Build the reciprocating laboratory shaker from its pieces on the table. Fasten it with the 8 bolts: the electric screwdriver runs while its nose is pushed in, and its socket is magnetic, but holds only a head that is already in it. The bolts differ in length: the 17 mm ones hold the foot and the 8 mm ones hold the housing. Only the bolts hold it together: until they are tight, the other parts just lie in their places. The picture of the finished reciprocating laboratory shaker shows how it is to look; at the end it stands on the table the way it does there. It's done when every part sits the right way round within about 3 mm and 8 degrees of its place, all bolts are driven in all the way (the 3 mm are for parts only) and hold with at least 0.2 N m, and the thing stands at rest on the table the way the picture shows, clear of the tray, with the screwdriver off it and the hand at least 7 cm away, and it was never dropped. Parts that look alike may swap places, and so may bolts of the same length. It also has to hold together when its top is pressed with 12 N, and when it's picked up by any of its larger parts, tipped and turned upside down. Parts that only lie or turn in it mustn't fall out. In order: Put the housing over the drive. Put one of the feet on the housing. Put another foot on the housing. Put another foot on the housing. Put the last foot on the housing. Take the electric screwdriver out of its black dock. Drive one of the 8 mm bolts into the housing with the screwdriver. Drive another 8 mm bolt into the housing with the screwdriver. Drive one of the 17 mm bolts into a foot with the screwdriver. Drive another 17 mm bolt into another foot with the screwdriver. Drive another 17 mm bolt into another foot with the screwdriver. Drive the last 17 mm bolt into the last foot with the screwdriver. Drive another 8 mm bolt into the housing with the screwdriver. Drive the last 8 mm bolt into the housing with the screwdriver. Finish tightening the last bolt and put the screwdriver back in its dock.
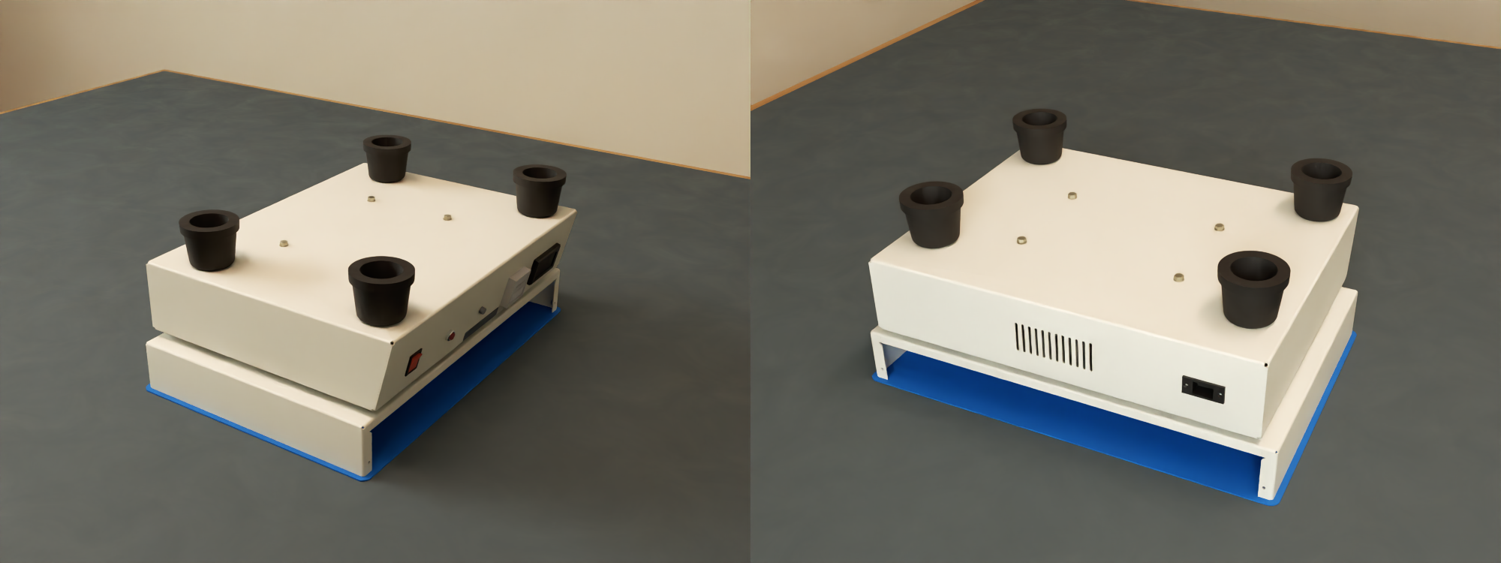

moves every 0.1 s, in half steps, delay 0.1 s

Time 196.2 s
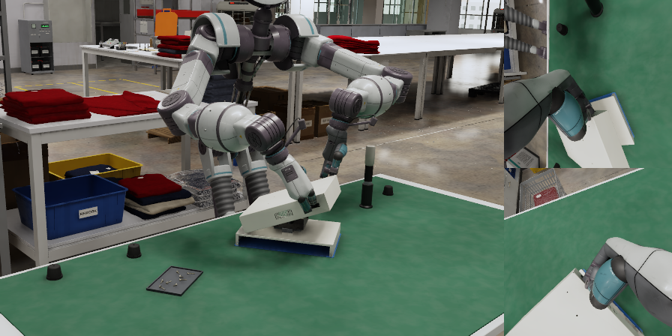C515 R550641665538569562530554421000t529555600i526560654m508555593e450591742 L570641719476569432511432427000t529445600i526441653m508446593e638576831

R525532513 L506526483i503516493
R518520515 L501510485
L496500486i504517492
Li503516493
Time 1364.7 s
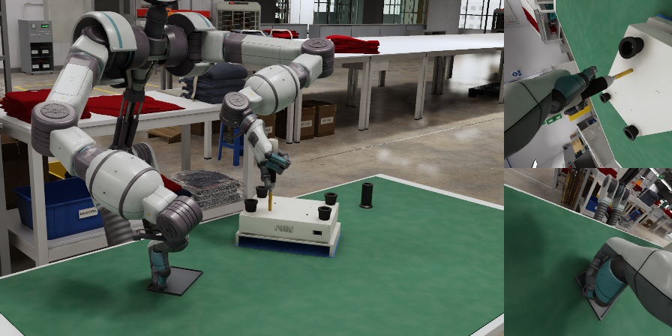C515 R448679610495600498471500596000t524549633i528565635m509554585e377585641 L536620693588547510503474596000t585382598i531451598m507450589e561549793

R501482503
R508476503
R516474503
R523476506t501502499
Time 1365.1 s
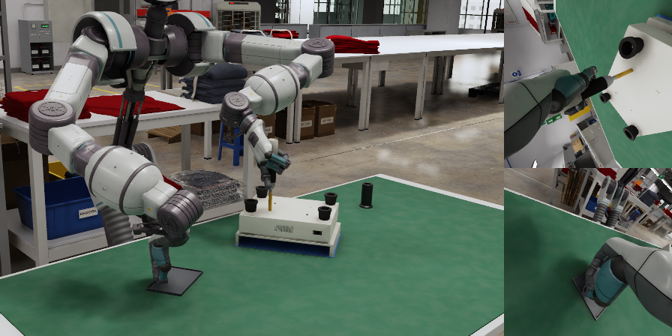C515 R449675611495600498471500596000t524549633i528565635m509554585e376584641 L536620693588547510502474596000t585382598i531451598m507450589e561549793

R523480508
R515488505
hold
hold
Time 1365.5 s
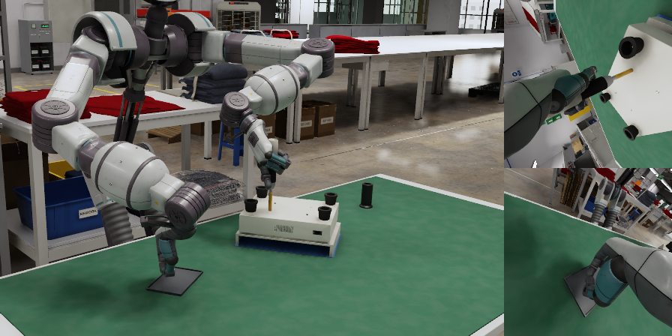C515 R452672612495600498471500596000t524549633i528565635m509554585e378583640 L536620693588547510503474596000t585382598i531451598m507450589e561549793

hold
hold
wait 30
Rt500502499
hold
